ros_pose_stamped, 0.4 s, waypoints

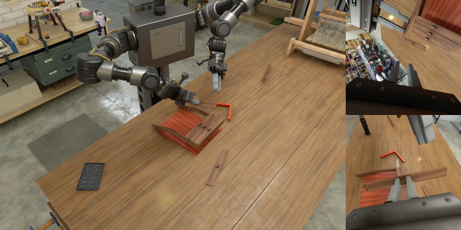R 510 -82 236, 1 74 -67, 90 29 33, 17. L 537 22 293, 65 -44 -62, -20 69 -70, 22. Base. Camera 1295 -647 1008, -65 37 -66, 51 86 -3
right_pose: {position: {x: 0.5104, y: -0.0815, z: 0.2359}, orientation: {x: -0.485, y: -0.775, z: -0.345, w: 0.212}}
right_gripper: {position: 0.0166}
left_pose: {position: {x: 0.5373, y: 0.0217, z: 0.2930}, orientation: {x: -0.225, y: 0.871, z: -0.325, w: 0.291}}
left_gripper: {position: 0.0218}
base: {forward: 0.0000, left: 0.0000, turn_left: 0.000}

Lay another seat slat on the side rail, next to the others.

right_pose: {position: {x: 0.4847, y: -0.0855, z: 0.2250}, orientation: {x: -0.736, y: -0.580, z: -0.219, w: 0.272}}
right_gripper: {position: 0.0000}
left_pose: {position: {x: 0.5813, y: 0.0915, z: 0.2746}, orientation: {x: -0.466, y: 0.811, z: -0.315, w: 0.159}}
base: {forward: -0.0002, left: 0.0000, turn_left: 0.000}
